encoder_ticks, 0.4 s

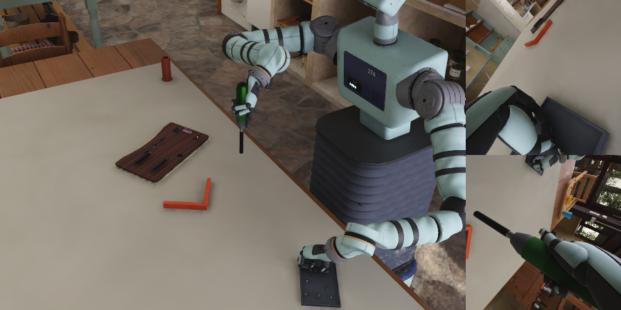R joints 83 45 -53 119 65 -99 18, 559 -53 306, 79 -37 -49, 32 93 -17, 0, tips 57 80 66, 17 30 72, 4 21 57. L joints 23 49 -10 90 96 -74 -20, 511 319 0, 3 -4 -100, -64 77 -5, 0, tips 15 -32 90, 16 -43 91, 5 -36 61. Torso joints 206. Base. Camera 1101 961 1003, -39 -70 -59, -88 48 0
2994,2559,1449,3402,2786,921,2251,0,57,80,66,17,30,72,4,21,57,2312,2604,1932,3076,3138,1201,1816,0,15,-32,90,16,-43,91,5,-36,61,206,0,0,2048

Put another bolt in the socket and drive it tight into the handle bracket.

2996,2559,1451,3402,2791,919,2253,0,54,80,68,18,28,65,5,25,50,2326,2665,1868,3086,3165,1267,1816,0,15,-33,90,16,-42,90,5,-36,59,206,0,0,2048
